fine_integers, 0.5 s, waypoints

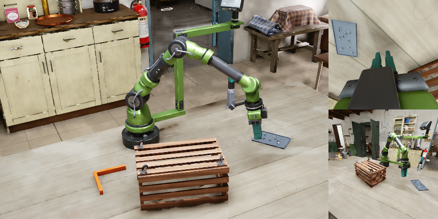R 370 364 116, 11 14 -98, 78 -62 0, 15. Camera 1514 -548 981, -81 36 -46, 42 90 -4
36953,36422,11633,-27481,-13247,-2450,1540

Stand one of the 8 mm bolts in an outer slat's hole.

32477,44418,8472,-29953,-6587,-3758,1840
